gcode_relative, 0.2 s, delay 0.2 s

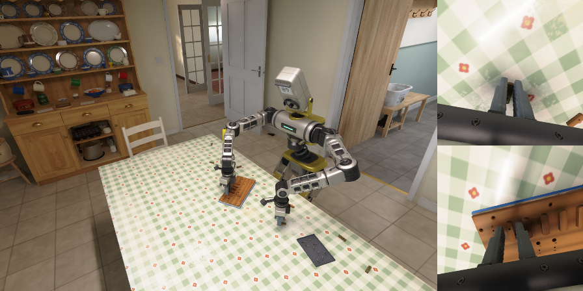R 535 -34 41, 0 0 -100, -88 -48 0, 19. L 447 292 21, -2 0 -100, -75 -67 1, 11. Base. Camera 1137 886 936, -46 -76 -47, -84 54 -5

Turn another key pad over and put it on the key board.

T1 G91 G1 X-21.3 Y6.0 Z21.3 A8.7 B4.0 C-14.9 S19.3
T2 G91 G1 X-7.7 Y-30.7 Z19.8 A-14.6 B2.2 C6.1 S0.3
